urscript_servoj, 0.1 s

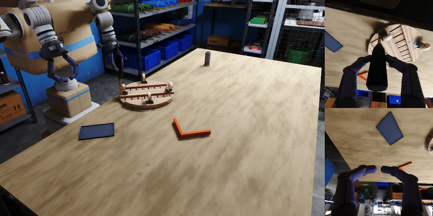R joints 136 39 -116 121 -71 5 80, 436 -271 262, 42 0 -91, 0 100 0, 8, tips 0 -13 130, 0 12 130. L joints 130 1 -113 117 -60 10 127, 357 81 184, 25 1 -97, -22 97 -5, 25, tips 0 20 145, 0 -22 146. Torso joints 452. Base. Camera 1130 -748 606, -45 73 -51, 85 52 0
servoj([2.3750, 0.6867, -2.0193, 2.1167, -1.2451, 0.0956, 1.3912]) # right
rq_move(238) # right
set_thumb([0.000, -0.013, 0.130]) # right
set_index([0.000, 0.012, 0.130]) # right
servoj([2.2602, 0.0190, -1.9805, 2.0392, -1.0429, 0.1797, 2.2154]) # left
rq_move(204) # left
set_thumb([0.000, 0.020, 0.145]) # left
set_index([0.000, -0.022, 0.146]) # left
set_torso([0.452])
set_base([0.000, 0.000, 0.0000])

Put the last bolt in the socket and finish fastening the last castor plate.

servoj([2.2580, 0.0211, -1.9821, 2.0412, -1.0429, 0.1761, 2.2147]) # left
rq_move(233) # left
set_thumb([0.000, -0.011, 0.129]) # left
set_index([0.000, 0.024, 0.116]) # left
